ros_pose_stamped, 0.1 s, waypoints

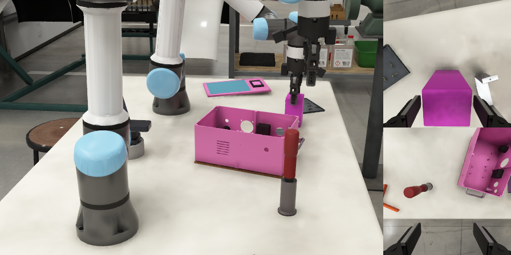R 532 -179 326, 0 0 -100, 0 100 0, 85. L 529 312 100, -1 0 -100, -16 -99 0, 85. Camera 427 -1422 690, -14 91 -38, 99 15 -2
right_pose: {position: {x: 0.5320, y: -0.1794, z: 0.3259}, orientation: {x: 0.000, y: 1.000, z: 0.001, w: 0.002}}
right_gripper: {position: 0.0852}
left_pose: {position: {x: 0.5289, y: 0.3124, z: 0.1005}, orientation: {x: -0.997, y: 0.080, z: 0.003, w: 0.002}}
left_gripper: {position: 0.0854}

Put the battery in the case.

left_pose: {position: {x: 0.5289, y: 0.3124, z: 0.1003}, orientation: {x: -0.997, y: 0.080, z: 0.000, w: -0.002}}
left_gripper: {position: 0.0534}
